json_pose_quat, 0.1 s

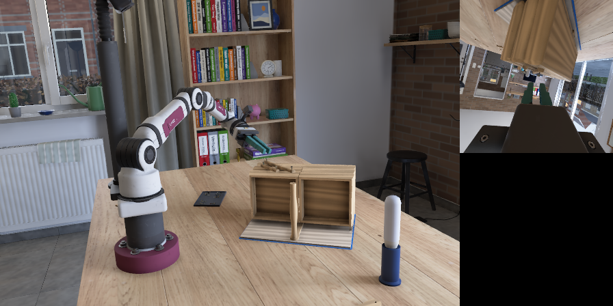R 415 194 211, 27 -91 -32, 93 33 -16, 12. Camera -18 -1036 523, 24 94 -23, 96 -26 -6
{"arm": {"position": [0.415, 0.194, 0.211], "rotation": [0.435, 0.429, 0.690, -0.388], "gripper": 0.012}}

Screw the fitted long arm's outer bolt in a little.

{"arm": {"position": [0.416, 0.193, 0.213], "rotation": [0.376, 0.414, 0.739, -0.376], "gripper": 0.025}}
